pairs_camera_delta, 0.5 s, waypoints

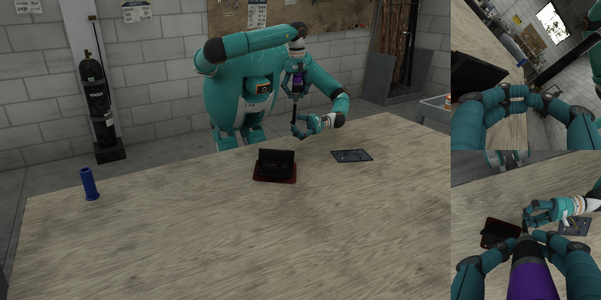R 276 -219 1219, 8 87 48, 97 -17 15, 22, tips 0 -21 145, 12 17 146, -12 20 145. L 277 -91 1291, -92 18 -34, -26 -94 22, 0, tips 0 6 129, 12 -5 130, -12 -4 129. Base. Camera 664, -3 -88 -47

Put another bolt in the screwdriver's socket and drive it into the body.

R: position x=+0 y=-1 z=+0 grip=-15 thumb thumb_x=+0 thumb_y=+30 thumb_z=-16 index index_x=+0 index_y=-19 index_z=-8 middle middle_x=+0 middle_y=-25 middle_z=-12 | L: position x=-1 y=-4 z=-3 rotation rx=-0.1 ry=+0.1 rz=-0.1 thumb thumb_x=+0 thumb_y=-1 thumb_z=-2 index index_x=+0 index_y=+2 index_z=-1 middle middle_x=+0 middle_y=+1 middle_z=+0 | base forward=+0 left=+0 turn_left=+0.0
